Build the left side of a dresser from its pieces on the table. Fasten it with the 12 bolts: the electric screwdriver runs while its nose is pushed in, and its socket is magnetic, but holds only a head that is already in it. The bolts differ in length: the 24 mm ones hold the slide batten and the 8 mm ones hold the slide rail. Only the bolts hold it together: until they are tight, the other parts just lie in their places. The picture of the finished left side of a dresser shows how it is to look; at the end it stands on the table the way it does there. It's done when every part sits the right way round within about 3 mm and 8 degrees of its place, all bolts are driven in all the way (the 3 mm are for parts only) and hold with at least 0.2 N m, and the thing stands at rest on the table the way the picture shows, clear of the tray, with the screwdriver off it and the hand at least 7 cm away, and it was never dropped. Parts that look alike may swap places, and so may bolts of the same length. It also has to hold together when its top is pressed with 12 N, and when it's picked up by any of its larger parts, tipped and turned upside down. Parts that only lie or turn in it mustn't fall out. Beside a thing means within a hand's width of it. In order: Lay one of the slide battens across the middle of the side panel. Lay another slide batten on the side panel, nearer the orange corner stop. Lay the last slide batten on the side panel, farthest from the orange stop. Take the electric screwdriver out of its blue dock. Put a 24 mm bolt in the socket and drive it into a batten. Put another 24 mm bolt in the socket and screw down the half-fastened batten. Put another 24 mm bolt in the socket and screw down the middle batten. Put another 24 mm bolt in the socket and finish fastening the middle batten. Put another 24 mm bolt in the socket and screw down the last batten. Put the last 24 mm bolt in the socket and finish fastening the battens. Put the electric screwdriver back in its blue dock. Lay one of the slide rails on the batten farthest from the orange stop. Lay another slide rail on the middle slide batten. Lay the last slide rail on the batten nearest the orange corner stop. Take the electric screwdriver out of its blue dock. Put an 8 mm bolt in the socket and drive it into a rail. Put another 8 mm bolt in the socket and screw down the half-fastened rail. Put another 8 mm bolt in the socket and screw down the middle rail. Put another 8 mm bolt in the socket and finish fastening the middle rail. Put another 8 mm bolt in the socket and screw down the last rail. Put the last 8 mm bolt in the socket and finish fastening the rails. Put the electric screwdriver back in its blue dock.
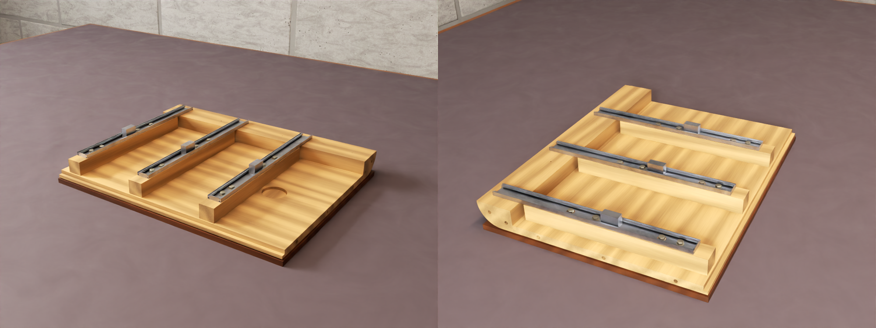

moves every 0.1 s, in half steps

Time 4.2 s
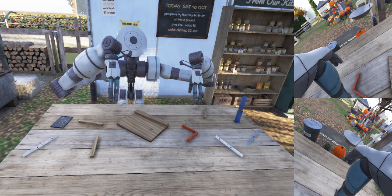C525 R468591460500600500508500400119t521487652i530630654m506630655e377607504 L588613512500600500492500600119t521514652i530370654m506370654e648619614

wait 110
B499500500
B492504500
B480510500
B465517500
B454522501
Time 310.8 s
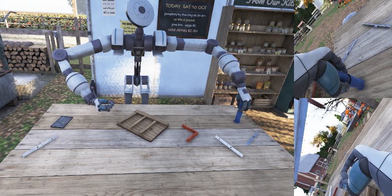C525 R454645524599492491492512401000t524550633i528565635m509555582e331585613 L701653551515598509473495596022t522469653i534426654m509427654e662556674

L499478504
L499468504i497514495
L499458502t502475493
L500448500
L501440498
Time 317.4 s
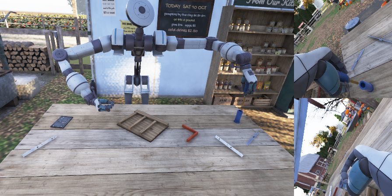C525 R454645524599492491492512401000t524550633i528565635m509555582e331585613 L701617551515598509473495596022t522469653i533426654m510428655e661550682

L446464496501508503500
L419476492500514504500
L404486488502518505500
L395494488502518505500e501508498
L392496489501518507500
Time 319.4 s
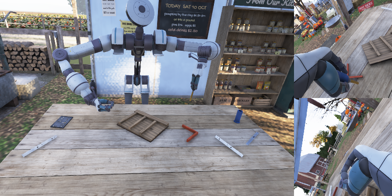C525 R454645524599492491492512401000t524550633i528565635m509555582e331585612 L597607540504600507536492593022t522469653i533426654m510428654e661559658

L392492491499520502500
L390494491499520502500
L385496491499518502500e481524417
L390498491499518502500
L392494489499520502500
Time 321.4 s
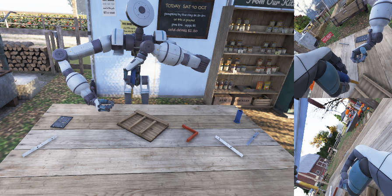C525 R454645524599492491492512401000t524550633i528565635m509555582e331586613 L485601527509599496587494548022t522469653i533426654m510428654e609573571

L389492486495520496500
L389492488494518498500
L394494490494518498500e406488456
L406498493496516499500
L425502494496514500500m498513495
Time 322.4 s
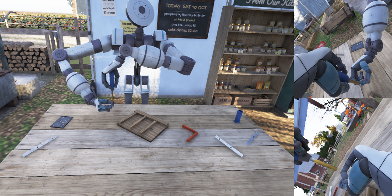C525 R454645524599492491492512401000t524550633i528565635m509555582e331585613 L451607523511599490595492530022t522469653i533426654m508429655e579575557

L500502500
hold
hold
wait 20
Lt500475493
hold
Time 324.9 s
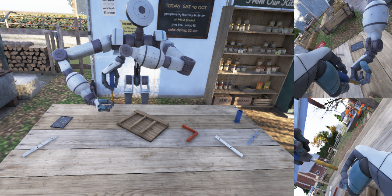C525 R454645524599492491492512401000t524550633i528565635m509555582e331585613 L451607523511599489595493530022t521469653i533426654m508428655e579575557

hold
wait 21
Li498514495
hold
hold
hold
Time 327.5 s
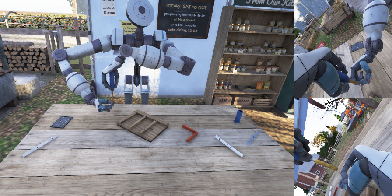C525 R454645524599492491492512401000t524550633i528565635m509555582e331585613 L451607523511599489595493530021t521470653i533427654m508428655e579575557

hold
Li498514494m500512494
hold
hold
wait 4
L501498503
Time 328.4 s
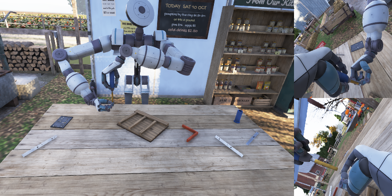C525 R454645524599492491492512401000t524550633i528565635m509555582e331585613 L451607523511599489595493530021t520470653i534427654m509428655e579575557

L502500505
L505502509t502475493
L505504509
L503506508
L502508505
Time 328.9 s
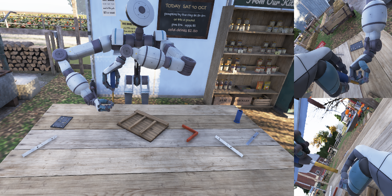C525 R454645524599492491492512401000t524550633i528565635m509555582e331585613 L452608525511599489595493530021t521470653i534427654m509428655e580576557

L502506501
L502504501
L500504500
hold
L497502501e499494497
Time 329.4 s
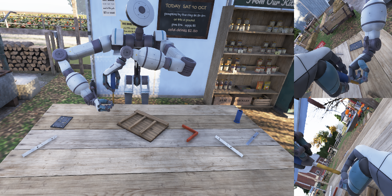C525 R454645524599492491492512401000t524550633i528565635m509555582e331585613 L452610525511599489595493530021t521470653i534427654m509428655e580577558

L500502500
hold
hold
Rt501503498i500499499 Lt503475493
L499500502
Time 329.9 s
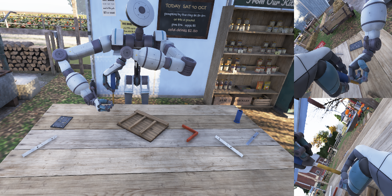C525 R454645524599492491492512401000t524550633i528565635m509555582e331586613 L452611525511599489595493530021t521470653i534427654m509428655e581576557

hold
R500498500i500498499
hold
Lm500511495
hold
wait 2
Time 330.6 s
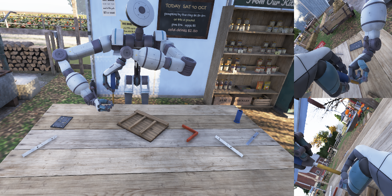C525 R454645524599492491492512401000t524550633i528565635m509555582e331585613 L452611525511599489595493530022t521470653i534427654m510428655e581576557

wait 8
Lt503474493
L500496500
L500492500
L500492500
L500492500
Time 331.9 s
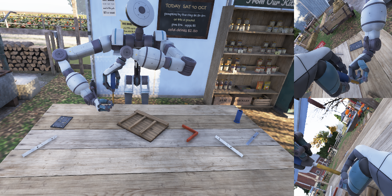C525 R454645524599492491492512401000t524550633i528565635m509555582e331585613 L452610525511599489595493530022t522470653i534427654m510428655e581576557

L501494498
R500502500
hold
L500500500
L499502502
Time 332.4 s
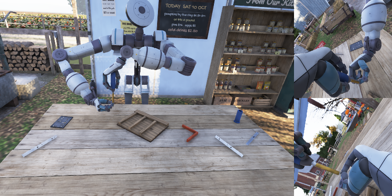C525 R454645524599492491492512401000t524550633i528565635m509555582e331586613 L452609524511599489595493530022t522470653i534427654m510428655e581576557

L499502502
L500502500
Li496514495
hold
hold
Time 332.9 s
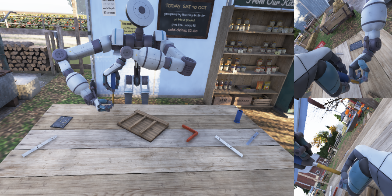C525 R454645524599492491492512401000t524550633i528565635m509555582e331586613 L452610524511599489595493530022t522470653i533426654m510428655e581576557

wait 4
Lt501474492
hold
hold
Li498515494
hold
hold
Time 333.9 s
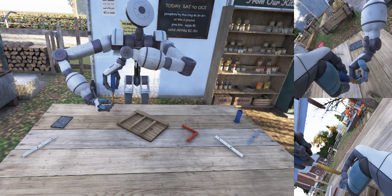C525 R454645524599492491492512401000t524550633i528565635m509555582e331586613 L452610524511599489595493530022t523470653i533426654m510428655e581576557

hold
hold
hold
Lt500475493
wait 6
L499496502i498514495
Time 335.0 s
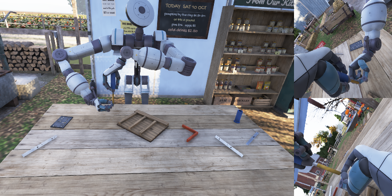C525 R454645524599492491492512401000t524550633i528565635m509555582e331586613 L452610524511599489595493530022t522470653i533426654m510428655e581576557

L499492502
L500492500
L501494498
L501496498
hold
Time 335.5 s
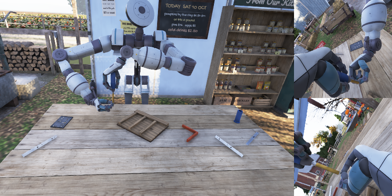C525 R454645524599492491492512401000t524550633i528565635m509555582e331586613 L452609524511599489595493530022t522470653i534426654m510428655e581576557

L501500498
L500502500
L500504500
hold
L500502500
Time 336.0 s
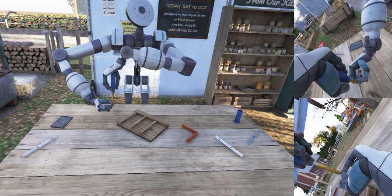C525 R454645524599492491492512401000t524550633i528565635m509555582e331586613 L452610524511599489595493530022t522470653i534426654m510428655e581576557

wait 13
Rt500503498
hold
hold
hold
hold
hold
hold
hold
L499500502
L497504501
L497506501
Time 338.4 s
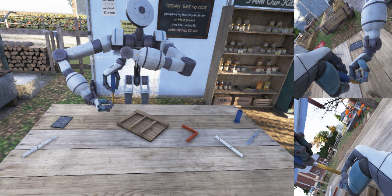C525 R454645524599492491492512401000t524550633i528565635m509555582e331586613 L452611524511599489595493530022t522470653i534426654m510428655e580577557

L498506499
R502496501 L496508499
L496512500t501474493
Rt501503499 L497512501
L500512500
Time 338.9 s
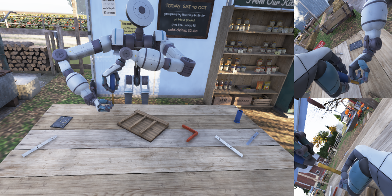C525 R453646524599492491492512401000t524550633i528566636m509555582e331586613 L451612524511599490595492530022t521470653i534427654m510428655e579577557

L500510500500500500500
Lt502474493
hold
hold
hold
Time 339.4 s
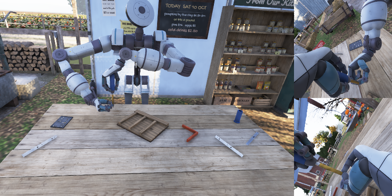C525 R454645524599492491492512401000t521550633i528566636m509555582e331586613 L451613524512599490595492530022t521470653i534427654m510428655e579577557

R500498500
hold
Rt505503498
hold
hold
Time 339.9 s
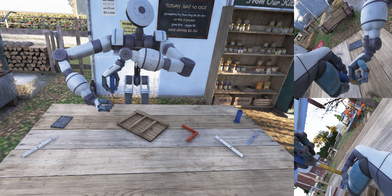C525 R454645524599492491492512401000t521550633i528566636m509555582e331586612 L451613524512599490595492530022t521470653i534427654m510428655e579577557

Rt504502499m500500501
Ri500498499m500499502
R500496500m500499503
Rt504502499m500499503
Rm500500503
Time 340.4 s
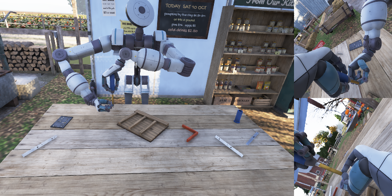C525 R453645524599492491492512401000t521550633i528566636m509554584e331586613 L451613524512599490595492530022t521470653i534427654m510428655e579577557

Rt504501499 Lt503474493
Rm500500502
Rm500500502
hold
L502500501
